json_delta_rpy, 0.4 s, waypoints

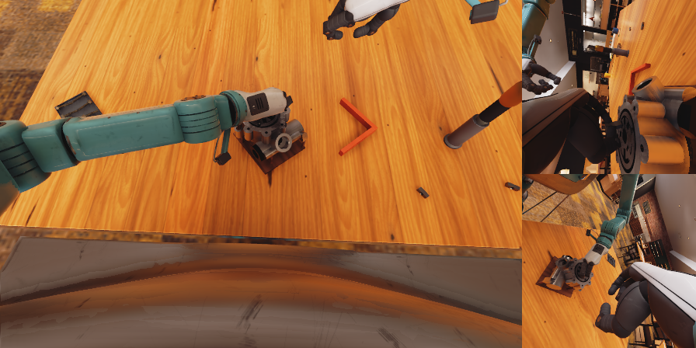R 532 -131 283, 35 12 -93, -23 97 3, 10, tips 17 30 107, 18 64 108, 7 44 74. L 504 -5 129, 67 -10 -74, -18 94 -29, 1, tips 18 -35 106, 19 -55 108, 7 -45 63. Base. Head 3 66. Camera 122 3 593, 40 2 -92, 4 -100 0

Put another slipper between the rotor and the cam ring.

{"right": {"position": {"x": 0.1, "y": -0.1, "z": 0.0}, "index": {"index_x": 0.2, "index_y": -0.4, "index_z": -0.1}, "middle": {"middle_x": 0.0, "middle_y": 0.1, "middle_z": -0.4}}, "left": {"position": {"x": -1.6, "y": -0.9, "z": -1.0}, "rotation": {"roll": 4.0, "pitch": -5.2, "yaw": 1.1}, "grip": 0.00, "thumb": {"thumb_x": 0.2, "thumb_y": -3.6, "thumb_z": -1.5}, "index": {"index_x": 0.6, "index_y": 4.4, "index_z": -2.6}, "middle": {"middle_x": 0.0, "middle_y": -0.1, "middle_z": 0.0}}}
